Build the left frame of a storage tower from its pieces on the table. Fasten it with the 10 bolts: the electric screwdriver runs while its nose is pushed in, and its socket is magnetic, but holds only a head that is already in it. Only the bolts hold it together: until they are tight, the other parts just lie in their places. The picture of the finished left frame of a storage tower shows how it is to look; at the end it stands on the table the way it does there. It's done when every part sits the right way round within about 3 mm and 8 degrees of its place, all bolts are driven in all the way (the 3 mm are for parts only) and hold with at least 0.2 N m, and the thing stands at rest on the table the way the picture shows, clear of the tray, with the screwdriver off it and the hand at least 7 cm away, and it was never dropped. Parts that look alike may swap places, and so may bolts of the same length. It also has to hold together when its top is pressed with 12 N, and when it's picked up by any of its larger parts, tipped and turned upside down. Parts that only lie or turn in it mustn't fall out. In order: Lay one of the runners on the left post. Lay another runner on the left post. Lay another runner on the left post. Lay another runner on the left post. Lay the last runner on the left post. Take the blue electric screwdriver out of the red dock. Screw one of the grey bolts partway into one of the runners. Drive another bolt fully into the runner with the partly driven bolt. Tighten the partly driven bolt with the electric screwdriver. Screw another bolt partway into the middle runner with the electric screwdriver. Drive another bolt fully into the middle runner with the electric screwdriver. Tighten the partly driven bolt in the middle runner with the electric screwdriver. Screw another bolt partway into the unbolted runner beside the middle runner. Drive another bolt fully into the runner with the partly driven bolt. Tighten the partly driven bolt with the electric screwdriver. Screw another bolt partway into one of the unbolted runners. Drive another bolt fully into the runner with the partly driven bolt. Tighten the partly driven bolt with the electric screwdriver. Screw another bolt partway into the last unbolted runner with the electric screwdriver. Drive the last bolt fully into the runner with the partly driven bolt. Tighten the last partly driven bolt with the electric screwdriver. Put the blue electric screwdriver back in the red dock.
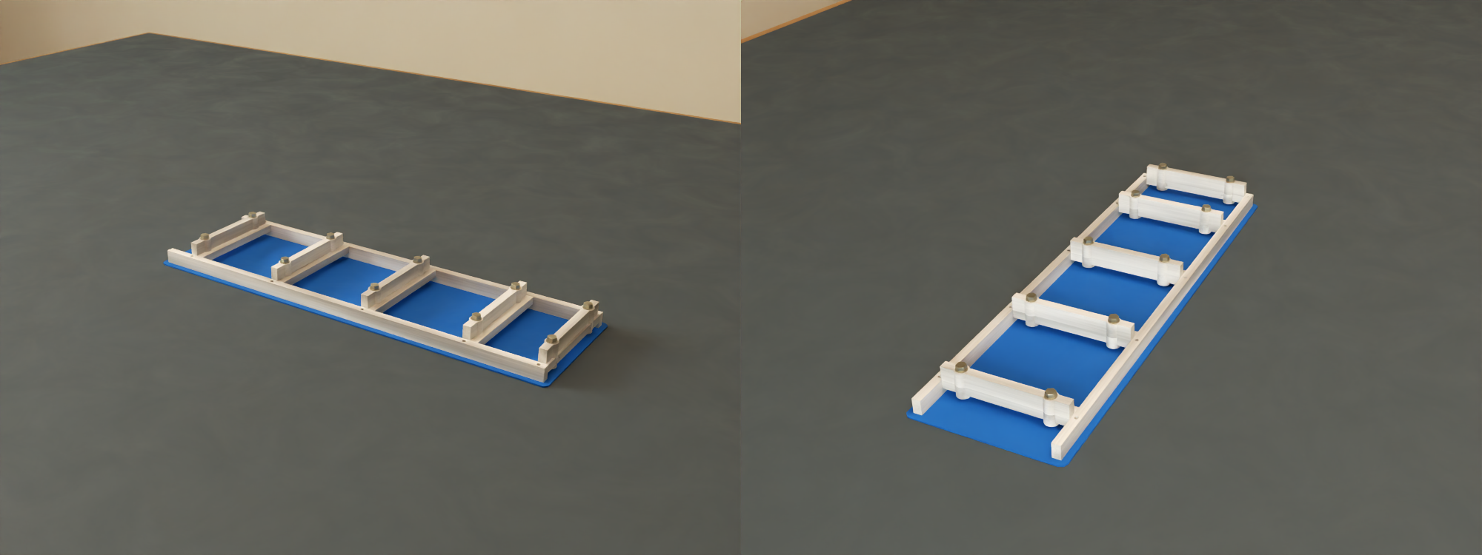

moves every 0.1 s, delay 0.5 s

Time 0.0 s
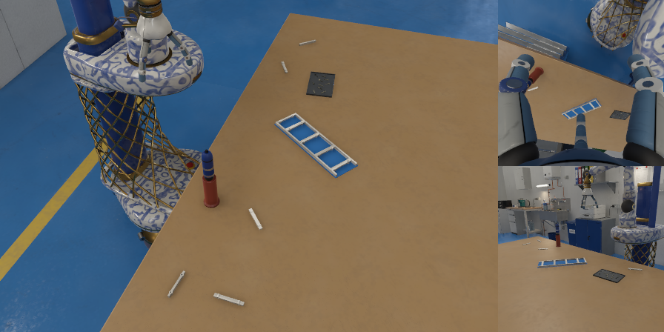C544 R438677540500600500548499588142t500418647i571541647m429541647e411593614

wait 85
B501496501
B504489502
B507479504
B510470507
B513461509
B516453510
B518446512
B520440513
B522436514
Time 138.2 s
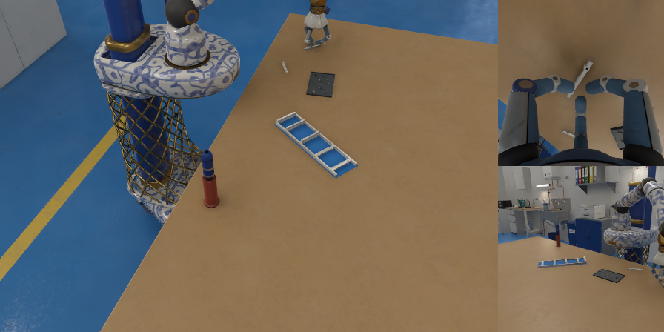C544 R571755691499600500539500408023t500479631i517510631m483509631e511646662

hold
R500500500
hold
hold
hold
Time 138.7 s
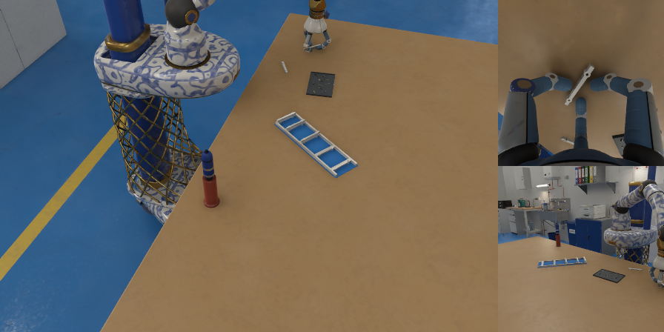C544 R571759690499600500539500408030t500477633i520512633m480511633e512649662

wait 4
Rt500503500i497498500m502498500
R499501501t500502499i498499499m502499499
R499503501t500503498i496497497m504497497
Rt500505497i494496496m507496496
Rt500505498i494496497
hold
Rt500503500i497498499m503498499
Ri497499500m503499500
Rt500503500i497499500m503499500
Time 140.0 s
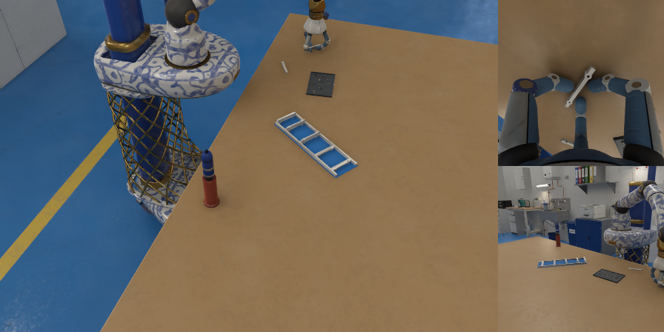C544 R570760691499600500539500408023t500480631i517510631m483509631e512649663

Rt500503500i497499500m503499500
Rt500503499i497498499m503498499
Rt500503499m503498499
Rt500504499i498498499
Rm502498499
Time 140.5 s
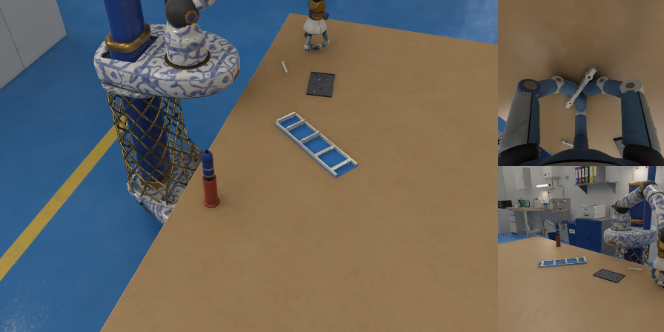C544 R570760691499600500539500408008t500486630i510506629m490506629e512649663

Ri498497499m502497499
Rt500504499i497497499
hold
Rm503496498
Rt500504498
R500501500
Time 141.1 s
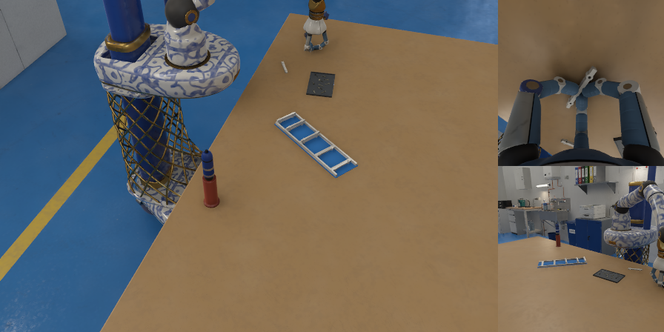C544 R570760691499600500539500408005t500488631i508506629m493506629e512649663

Ri497496498
R500500500
R500499500
R500497500
R500495500t500505497
R500493500
R500492500
R500491500m502496497
R500490500
R500489500i498496497
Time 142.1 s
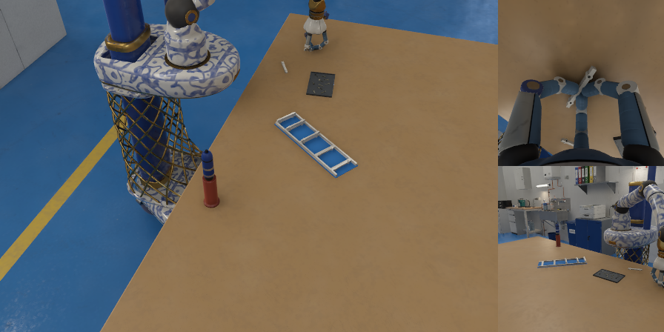C544 R570760691499600500539500408004t500488632i508505630m493505630e512649663

R500490500
R500494500
hold
hold
hold
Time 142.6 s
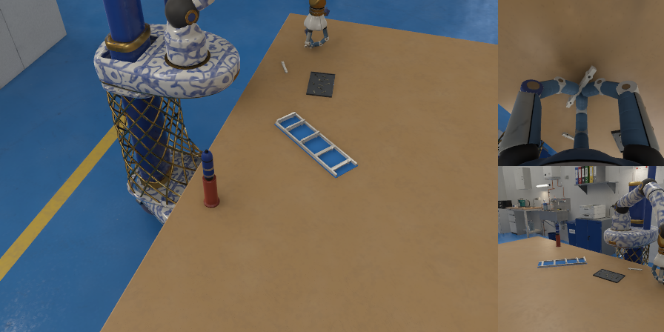C544 R570756691499600500539500408004t500488632i507505630m493505630e511646662

hold
hold
Ri498496498m502495498
hold
hold
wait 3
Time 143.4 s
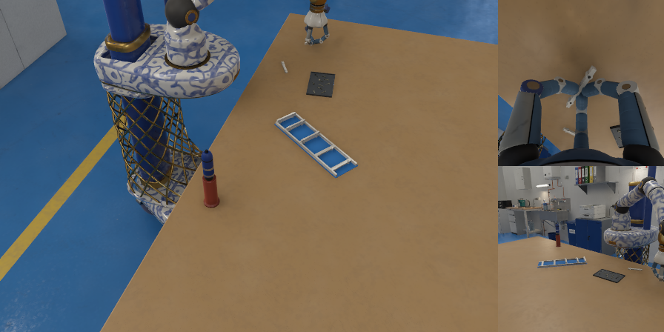C544 R571753691499600500539500408004t500488631i508505630m493505630e511645662

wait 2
R500499499m501495498
R500496495
R499491489500499500500
R499486480
R499483470500499500500
R498483460500499500500
R498486453499498500500
R498493449499498500500i499496498
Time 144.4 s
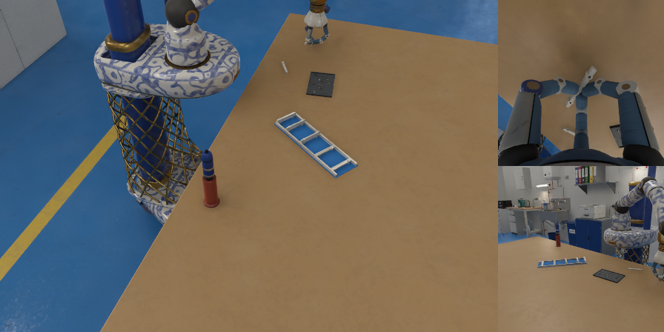C544 R570753690499600500539500408004t500488632i507505630m493505630e510644661

R499498447
R499500446499499500500
R499500445499498500500
R499499446
R499499446499499500500
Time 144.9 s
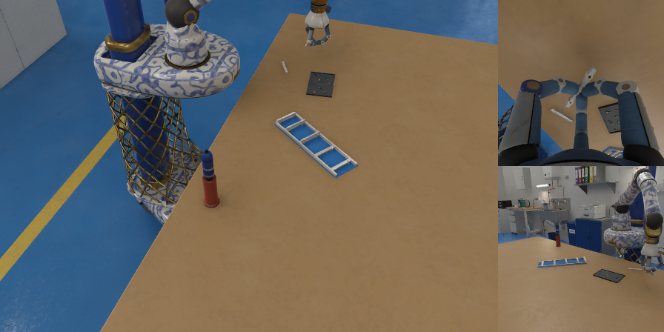C544 R569746676500600501541501409004t500488632i507505630m493505630e509632653

R499499447499499500500
R499500448499498500500
R500500447
R499500447499499500500
R498499447499499500500
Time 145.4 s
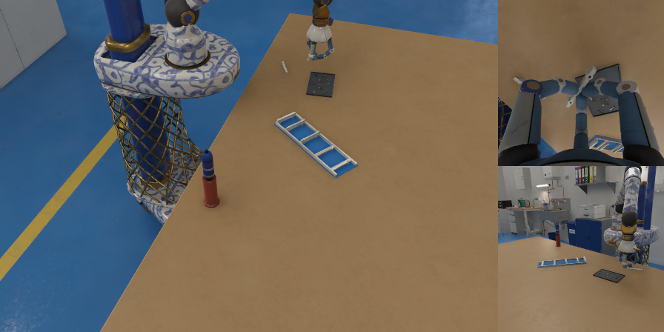C544 R568745646501600500544500410004t500488632i508505630m493505630e510625639

R498499447499498500500
R498499446
R498500446499499500500
R498500446499498500500
R498499445
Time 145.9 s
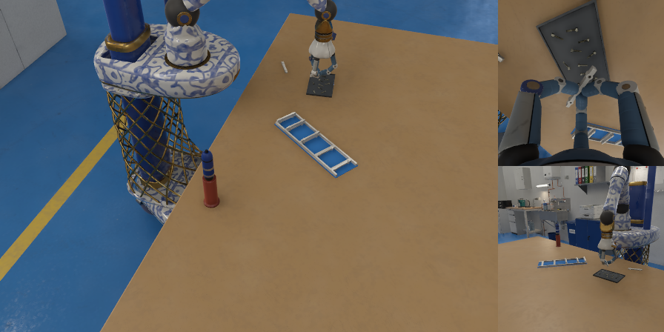C544 R567745618501600499546498411004t500488632i508505630m493505630e512622624

R499499445499499499500
R500500445499499499500
R499501447499498500500
R498500448
R498499448499499499500
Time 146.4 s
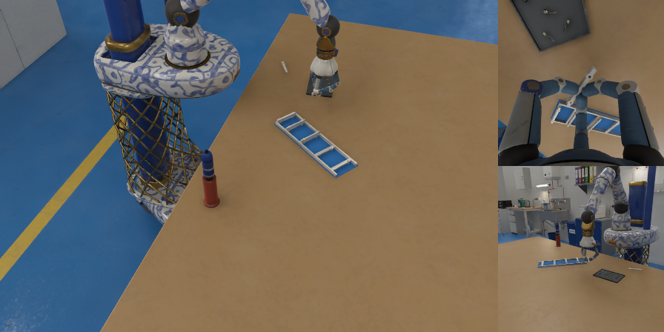C544 R565744590501600498549497413004t500488632i508505630m493505630e513622609

R498500447499498499500m500495498
R498505448
R499511452499499500500
R500515459499499500500i500496498
R500516468499499499500
